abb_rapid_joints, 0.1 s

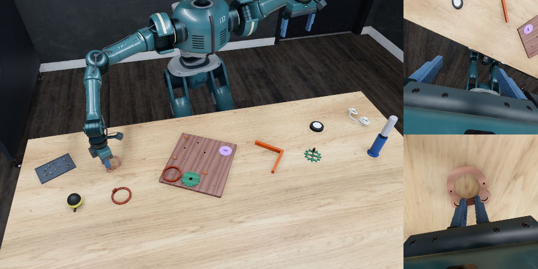R joints 81 76 -104 64 -82 68 -117, 410 -610 19, 0 0 -100, 97 24 0, 17. L joints 136 44 -100 87 123 -114 47, 413 246 447, 0 0 -100, 0 -100 0, 110. Torso joints 339. Base. Camera 1339 -556 1044, -64 27 -72, 39 92 -1
T_ROB_R: MoveAbsJ [81.1,75.9,-104.5,63.8,-81.6,68.4,-117.0], vmax, fine, tool0;
T_ROB_R: g_MoveTo 16.8;
T_ROB_L: MoveAbsJ [136.1,44.1,-99.6,86.5,122.8,-114.2,46.9], vmax, fine, tool0;
T_ROB_L: g_MoveTo 110.0;
Set_torso [339.2];
Set_base [0.0,0.0,0.0];

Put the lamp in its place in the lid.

T_ROB_R: MoveAbsJ [82.5,77.0,-103.8,65.3,-82.6,70.2,-116.4], vmax, fine, tool0;
T_ROB_R: g_MoveTo 0.0;
Set_base [0.0,-0.3,0.0];
